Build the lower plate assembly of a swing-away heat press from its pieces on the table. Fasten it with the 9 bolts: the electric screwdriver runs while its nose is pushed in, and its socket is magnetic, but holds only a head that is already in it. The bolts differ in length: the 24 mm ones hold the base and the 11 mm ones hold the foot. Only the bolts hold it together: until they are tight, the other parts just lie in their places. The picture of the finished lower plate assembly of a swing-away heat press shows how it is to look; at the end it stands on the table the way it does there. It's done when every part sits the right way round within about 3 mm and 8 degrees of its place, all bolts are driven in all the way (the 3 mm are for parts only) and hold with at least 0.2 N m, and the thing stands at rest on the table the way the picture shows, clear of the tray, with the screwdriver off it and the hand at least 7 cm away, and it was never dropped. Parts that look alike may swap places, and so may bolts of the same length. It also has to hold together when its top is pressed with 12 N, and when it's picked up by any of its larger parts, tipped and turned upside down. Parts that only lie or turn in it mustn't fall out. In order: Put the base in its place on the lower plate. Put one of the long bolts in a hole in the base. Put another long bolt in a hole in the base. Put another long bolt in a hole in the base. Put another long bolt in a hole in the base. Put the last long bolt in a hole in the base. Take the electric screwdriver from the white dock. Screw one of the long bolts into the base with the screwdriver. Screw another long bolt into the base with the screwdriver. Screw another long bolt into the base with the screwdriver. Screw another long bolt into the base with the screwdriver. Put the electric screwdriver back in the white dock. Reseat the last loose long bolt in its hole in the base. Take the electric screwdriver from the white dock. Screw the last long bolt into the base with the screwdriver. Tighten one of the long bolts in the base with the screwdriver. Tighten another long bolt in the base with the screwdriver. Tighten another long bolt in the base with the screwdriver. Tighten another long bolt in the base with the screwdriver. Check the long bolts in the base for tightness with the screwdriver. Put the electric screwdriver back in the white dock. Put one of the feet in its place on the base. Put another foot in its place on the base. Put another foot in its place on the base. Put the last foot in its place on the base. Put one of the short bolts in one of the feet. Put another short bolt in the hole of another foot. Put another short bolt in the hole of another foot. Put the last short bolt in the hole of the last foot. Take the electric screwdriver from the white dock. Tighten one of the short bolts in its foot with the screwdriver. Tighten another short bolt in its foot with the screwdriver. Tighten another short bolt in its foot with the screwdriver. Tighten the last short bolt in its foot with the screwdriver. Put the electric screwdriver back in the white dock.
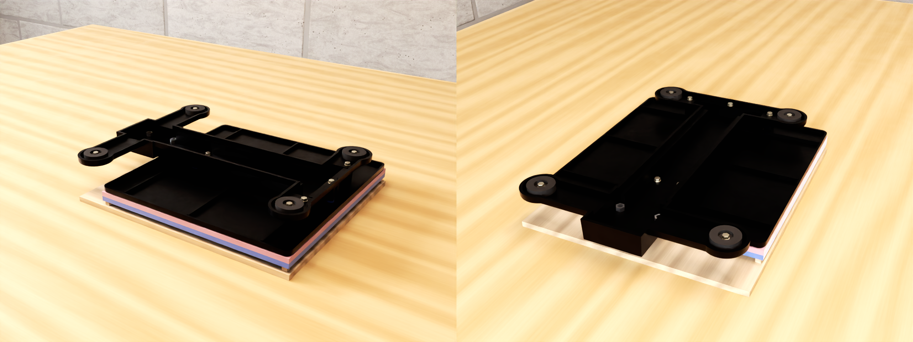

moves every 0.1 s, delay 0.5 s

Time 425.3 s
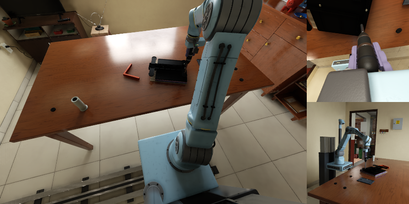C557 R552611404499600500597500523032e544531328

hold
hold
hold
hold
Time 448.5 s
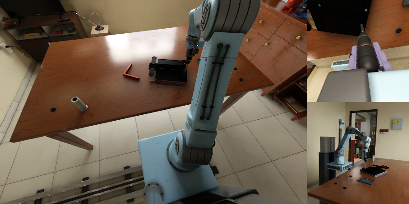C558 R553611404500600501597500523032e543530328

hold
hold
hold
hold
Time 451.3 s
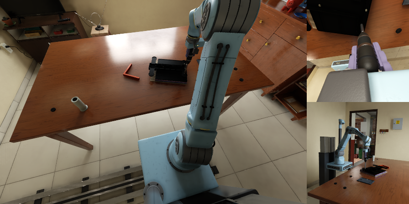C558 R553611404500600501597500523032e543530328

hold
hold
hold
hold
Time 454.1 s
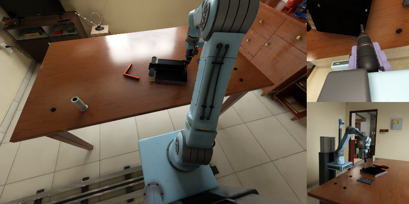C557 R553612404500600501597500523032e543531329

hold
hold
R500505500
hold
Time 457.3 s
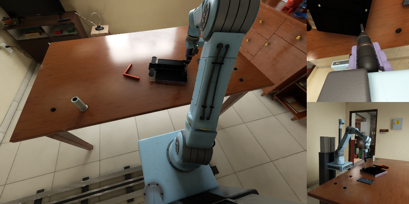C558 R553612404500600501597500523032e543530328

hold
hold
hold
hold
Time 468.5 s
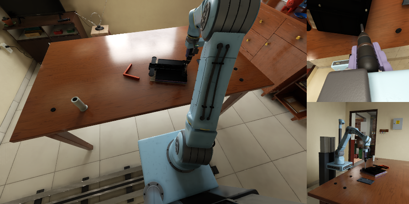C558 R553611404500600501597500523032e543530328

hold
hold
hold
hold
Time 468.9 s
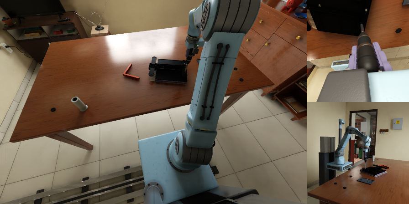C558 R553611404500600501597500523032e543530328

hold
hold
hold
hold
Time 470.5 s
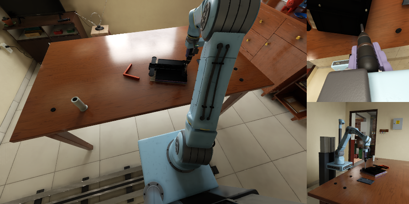C558 R553611404500600501597500523032e543530328

hold
hold
hold
hold
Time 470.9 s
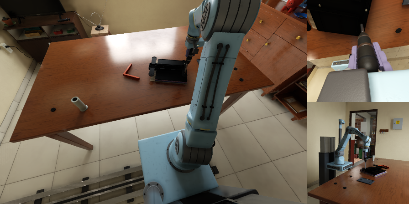C558 R553611404500600501597500523032e543530328

hold
hold
hold
hold
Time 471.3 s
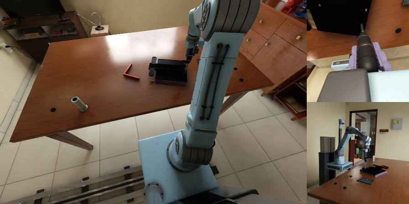C558 R553611404500600501597500523032e543530328

hold
hold
hold
hold
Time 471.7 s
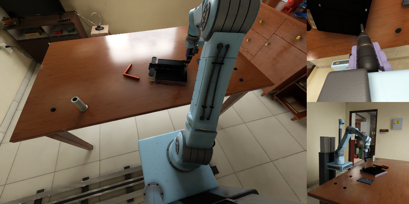C558 R553611404500600501597500523032e543530328

hold
hold
hold
hold
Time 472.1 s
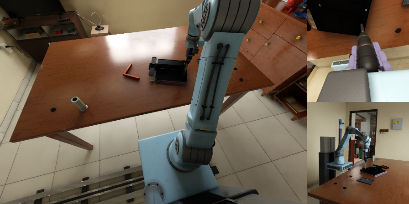C558 R553611404500600501597500523032e543530328

R500498499
hold
R500498500
hold
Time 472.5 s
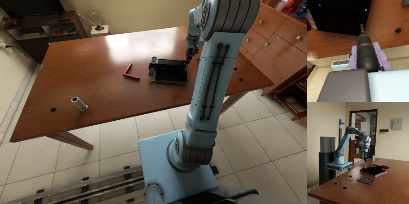C558 R553611404500600501597500523032e543530328

hold
hold
hold
hold
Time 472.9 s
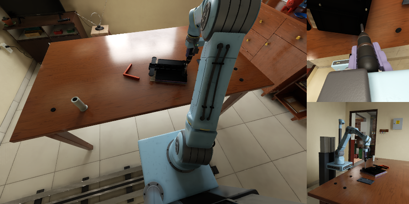C558 R553611404500600501597500523032e543530328

hold
R500497500
R500495500
R500494500
R500495500
R500496500
hold
R500498499
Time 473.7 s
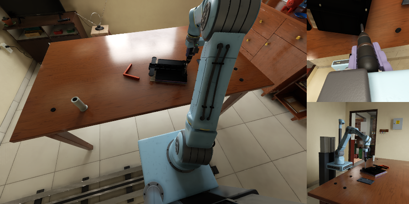C558 R553609404500600501597500523032e543530328

R500498499
hold
hold
hold
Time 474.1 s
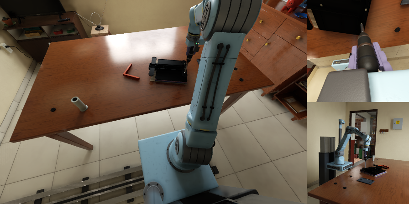C558 R553608404500600501597500523032e543530327

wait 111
R501496500
R502490500
R511489501
R527493504
R541498506
R548499506
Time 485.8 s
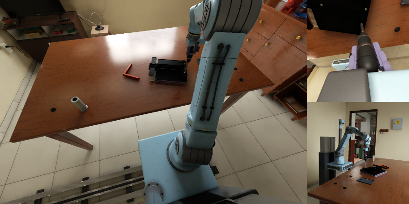C558 R553608404500600501597500523032e543530327

R551500505
R552501506
R549506506
R547513505
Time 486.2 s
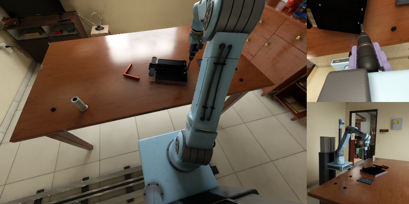C558 R563605405500600501597500523032e547531328

R544519505
R539521505
R529518504
R519512502
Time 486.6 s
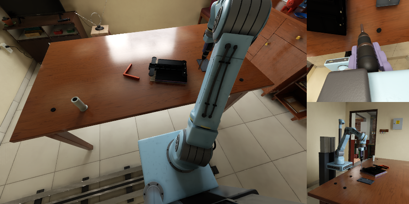C558 R585606408500600500597500524032e557536333

R510506501
R505502500
R502500500
hold
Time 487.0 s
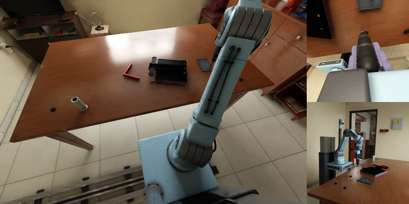C558 R601615410499600500597500523032e566544338

hold
hold
hold
hold
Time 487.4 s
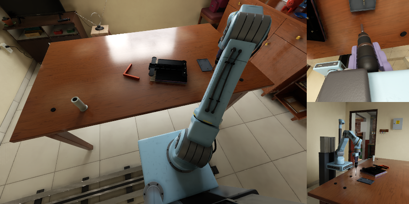C558 R604617410500600501597500523032e568545339

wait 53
R498499500
R493498499
R489497498
R486497498
R485497498
R484497498
R484497498
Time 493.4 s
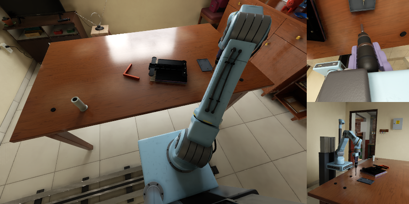C558 R603617410500600501597500523032e567545339

R485498498
R485497499
R484496499
R484496498
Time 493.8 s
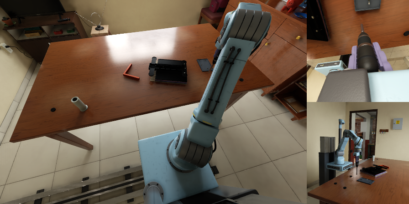C558 R598616409500600501597500523032e563542337

R485497498
R485497498
R484496498
R484496498
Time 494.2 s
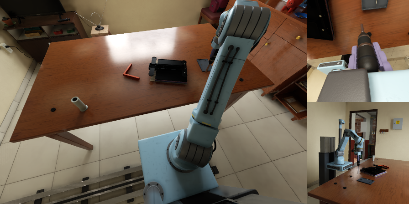C558 R590615409500600501597500523032e560539336

R484497498
R484498498
R484497498
R484497499500500501500
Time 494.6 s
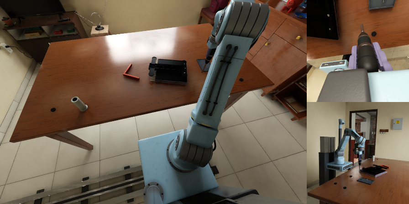C558 R584614408500600501597500523032e557537334

R485497498
R485497497
R484496498
R485497498
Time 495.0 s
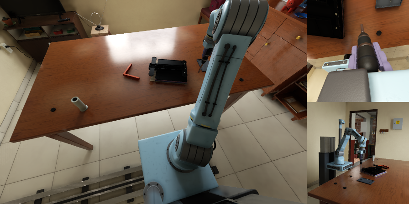C558 R577613407500600501597500523032e553535333

R485497498
R484497498
R484496498
R485497498
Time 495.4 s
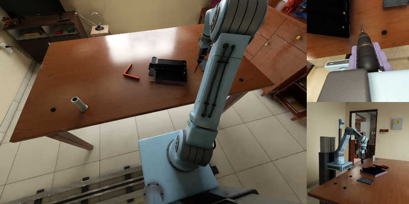C558 R570612406499600501597501523032e550533331

R484497498
R484497498
R484496498
R485495498
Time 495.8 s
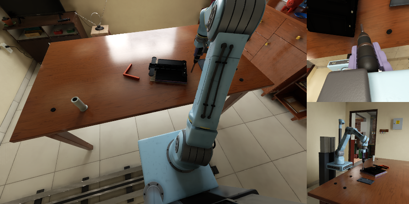C558 R564611405499600501597501523032e547532330

R487490498
R483488495
R470490489
R458493484500501500500
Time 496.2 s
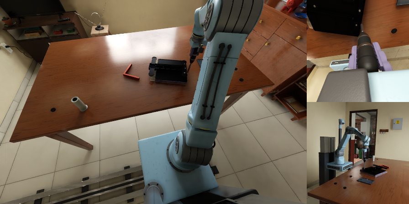C558 R557610405499600501597501523032e544531328

R453494481
R452494481500501500500
R452494481
R451494481
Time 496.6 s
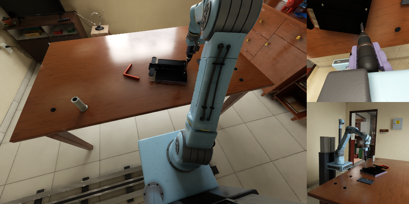C558 R549607403499600501597501523032e540528325

R451494480500501500500
R451494480
R451493480
R451493480
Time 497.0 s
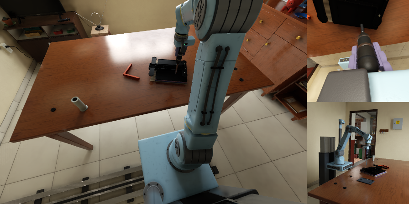C558 R529604395499600501598501522032e533524317

R452494481500501500500
R452495482
R452494482
R451494481500501500500
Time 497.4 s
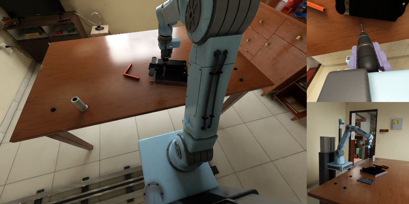C558 R508602386499600501598501521032e527522311

R450494481
R451494481
R452494481
R452494480500501500500
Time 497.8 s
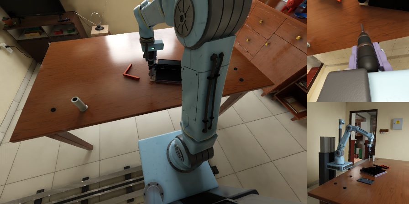C558 R487600378499600501598501520032e520521308

R452494480
R452495480
R451495481500500500500
R451494481500501500500
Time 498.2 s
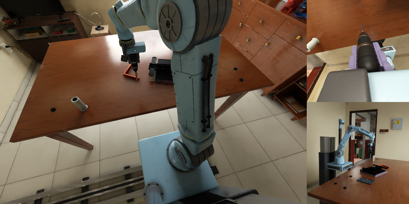C558 R463597369499600501598501519032e513523308

R452494482
R452494481
R452495481500501500500
R451494481
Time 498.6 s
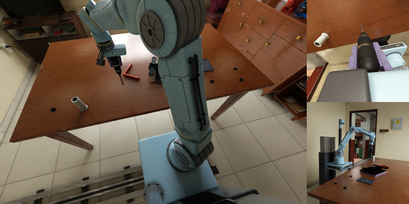C558 R442595361499600501598500518032e503526309

R451494481
R453494481500501500500
R455495481
R458496483
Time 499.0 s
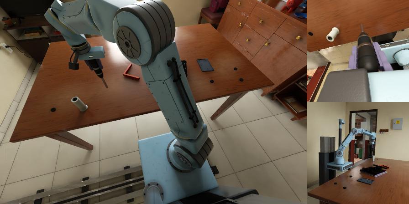C558 R421593352500600501599500516032e490533309

R465497487
R472498490
R477498491
R484503493
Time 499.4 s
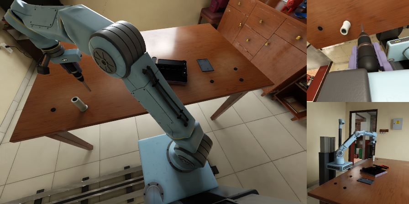C558 R401590344500600501599500515032e474544309

R492509496
R499508500500501500500
R500504500
hold
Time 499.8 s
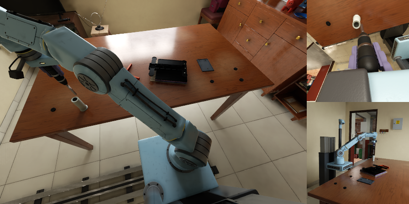C558 R389590340500600501599500515032e459559308

hold
hold
hold
hold
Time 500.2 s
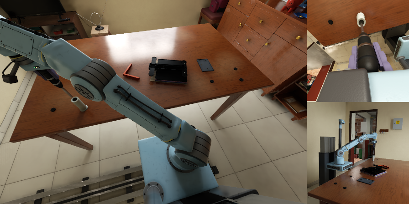C558 R385593338500600501599500514032e458561307

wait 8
R501502500
R501507500
R501513501
R501520501
R501524500501500500500
R500526500
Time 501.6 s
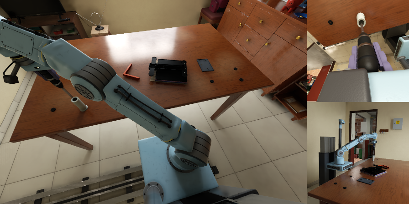C558 R385593338500600501599500514032e458561307

R500526500
R501527500
R501526500
R501526499
